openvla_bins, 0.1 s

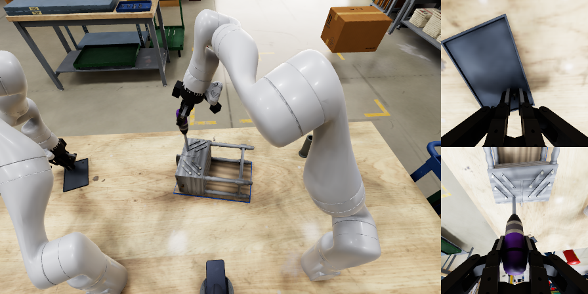R -125 -101 737, -38 53 76, -19 76 -63, 33. L -657 81 959, 0 63 77, -100 3 -2, 12. Camera 821, 0 -63 -77

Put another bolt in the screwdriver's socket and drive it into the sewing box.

128 128 128 128 128 128 65 128 127 128 128 128 128 36
